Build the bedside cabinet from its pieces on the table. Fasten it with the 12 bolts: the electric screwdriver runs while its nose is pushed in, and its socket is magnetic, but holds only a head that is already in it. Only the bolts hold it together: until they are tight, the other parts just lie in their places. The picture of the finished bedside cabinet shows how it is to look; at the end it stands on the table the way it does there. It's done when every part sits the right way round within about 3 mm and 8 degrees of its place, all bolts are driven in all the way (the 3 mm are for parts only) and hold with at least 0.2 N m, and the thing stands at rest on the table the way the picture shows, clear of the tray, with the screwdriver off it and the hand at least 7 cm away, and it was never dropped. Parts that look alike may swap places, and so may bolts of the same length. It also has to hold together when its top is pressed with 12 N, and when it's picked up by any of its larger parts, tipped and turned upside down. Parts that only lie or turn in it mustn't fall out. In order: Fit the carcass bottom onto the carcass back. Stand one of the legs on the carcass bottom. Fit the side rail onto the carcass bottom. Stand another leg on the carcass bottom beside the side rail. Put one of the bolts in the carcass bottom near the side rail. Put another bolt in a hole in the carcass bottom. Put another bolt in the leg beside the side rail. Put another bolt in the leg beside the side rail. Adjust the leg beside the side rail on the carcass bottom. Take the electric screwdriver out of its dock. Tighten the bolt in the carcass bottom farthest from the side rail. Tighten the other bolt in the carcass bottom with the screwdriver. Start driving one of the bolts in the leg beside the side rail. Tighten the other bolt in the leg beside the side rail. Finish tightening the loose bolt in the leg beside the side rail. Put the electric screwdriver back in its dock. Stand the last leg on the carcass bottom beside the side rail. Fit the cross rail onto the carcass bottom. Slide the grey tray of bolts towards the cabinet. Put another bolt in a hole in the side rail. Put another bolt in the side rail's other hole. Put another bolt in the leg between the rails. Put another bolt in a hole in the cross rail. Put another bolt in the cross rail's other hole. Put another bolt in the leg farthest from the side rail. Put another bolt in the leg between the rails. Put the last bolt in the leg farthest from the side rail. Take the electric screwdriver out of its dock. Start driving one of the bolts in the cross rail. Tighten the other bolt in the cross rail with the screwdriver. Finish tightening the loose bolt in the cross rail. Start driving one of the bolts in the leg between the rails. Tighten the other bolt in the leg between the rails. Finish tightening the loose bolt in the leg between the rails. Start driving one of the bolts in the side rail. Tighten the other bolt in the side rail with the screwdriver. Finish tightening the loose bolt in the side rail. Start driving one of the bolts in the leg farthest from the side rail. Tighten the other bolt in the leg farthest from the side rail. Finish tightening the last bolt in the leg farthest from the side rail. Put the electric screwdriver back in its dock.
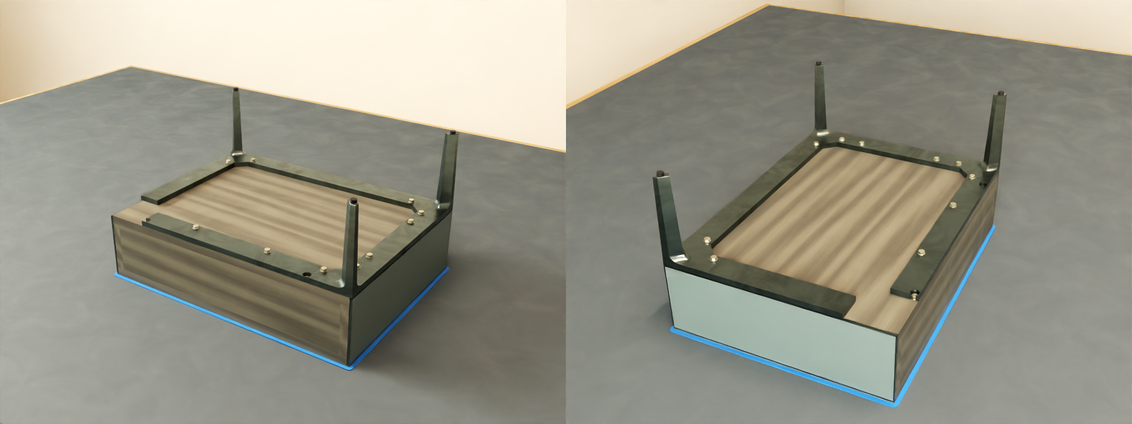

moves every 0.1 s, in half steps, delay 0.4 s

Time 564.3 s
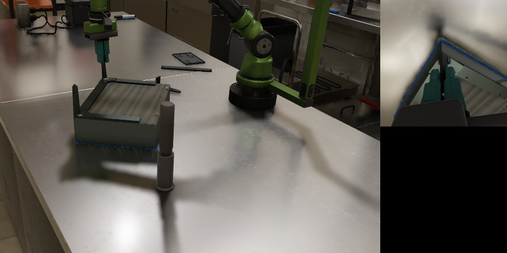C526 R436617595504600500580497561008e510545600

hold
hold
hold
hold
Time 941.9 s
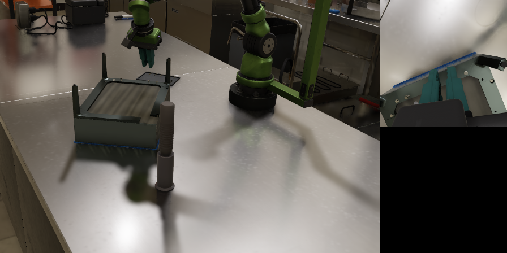C526 R472616595509594532595502470012e536529593

R518542580477512517500
R520544578475510516500
R518548580475510514500
R515550581473510514500
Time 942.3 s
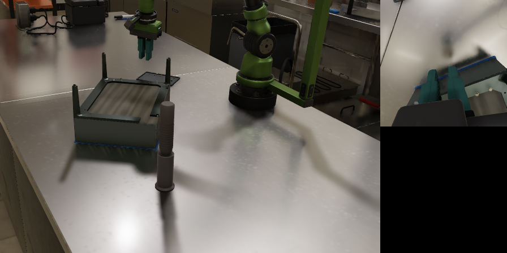C526 R469618612496599511593507465015e540525604

R515552581471508514500
R515550581469504513500
R513546581470502511500
R509540581468500511500e445546578
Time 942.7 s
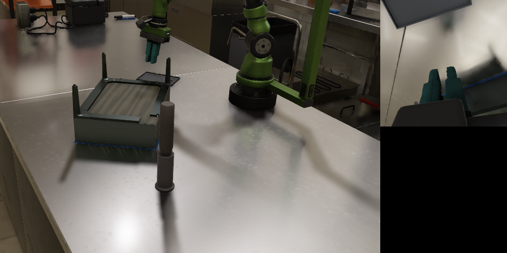C526 R473628629485599493589511456011e540525612

R504532578466498511500e438558573
R500524573468496511500e440566569
R498516561472494510500e456564562
R498510548478494509500e469554552
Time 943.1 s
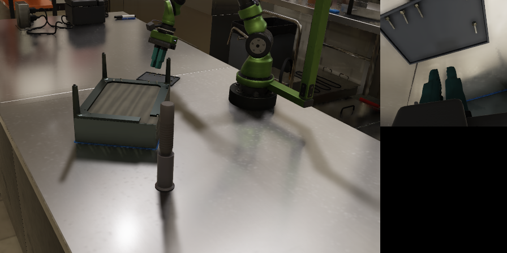C526 R476638647476593472586508450011e530530625

R497506532485496506500
R499504518491498503500e489524520
R499502508496500501500
R500500502
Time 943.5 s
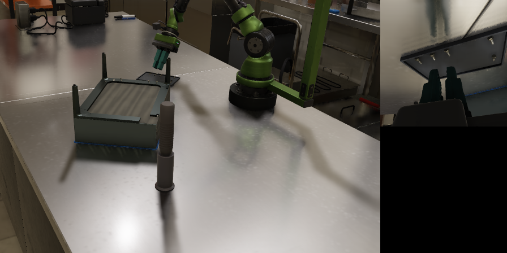C526 R476644663470582451587502451011e518543640

hold
hold
hold
hold
